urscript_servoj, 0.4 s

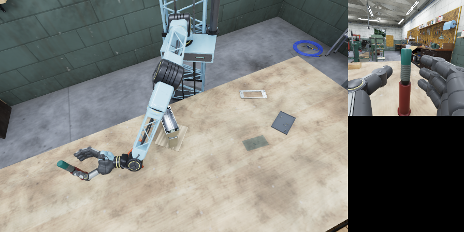R joints -8 81 -28 64 -90 66 -121, 956 -353 179, 30 -95 13, -95 -30 -1, 59, tips 0 -42 176, 30 40 178, 0 40 178, -30 40 178. Torso joints 526. Base. Camera 1110 251 970, -53 -20 -82, -21 97 -10
servoj([-0.1444, 1.4112, -0.4926, 1.1149, -1.5621, 1.1464, -2.1204])
rq_move(157)
set_thumb([0.000, -0.042, 0.176])
set_index([0.030, 0.040, 0.178])
set_middle([0.000, 0.040, 0.178])
set_ring([-0.030, 0.040, 0.178])
set_torso([0.526])
set_base([0.000, 0.000, 0.0000])

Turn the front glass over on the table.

servoj([-0.1564, 1.3989, -0.4912, 1.1308, -1.5539, 1.1550, -2.1228])
rq_move(145)
set_thumb([0.000, -0.045, 0.176])
set_index([0.030, 0.044, 0.178])
set_middle([0.000, 0.044, 0.178])
set_ring([-0.030, 0.044, 0.178])
